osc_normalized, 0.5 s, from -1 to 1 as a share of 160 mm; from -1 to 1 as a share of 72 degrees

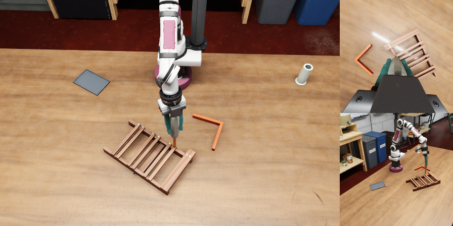R 382 27 188, 19 7 -98, 40 -92 1, 30. Camera 903 62 1084, -55 -5 -84, -6 100 -3

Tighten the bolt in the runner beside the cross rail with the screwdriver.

[0.004, 0.005, 0.000, 0.000, 0.000, 0.000, 1.00]
